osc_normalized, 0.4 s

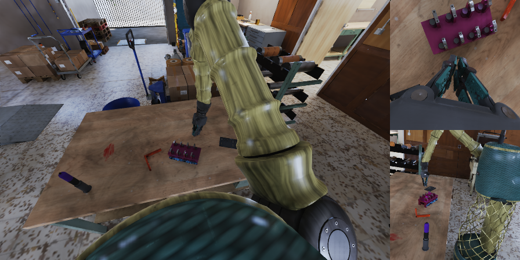R 665 -322 931, -6 25 -97, 97 24 0, 6. Base. Head -27 47. Camera 121 -36 1617, 61 -31 -73, -45 -89 0

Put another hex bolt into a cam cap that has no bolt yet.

[0.122, 0.341, -0.168, 0.364, 0.054, -0.220, 0.88, 0.000, 0.000, 0.000, 0.000, 0.000]
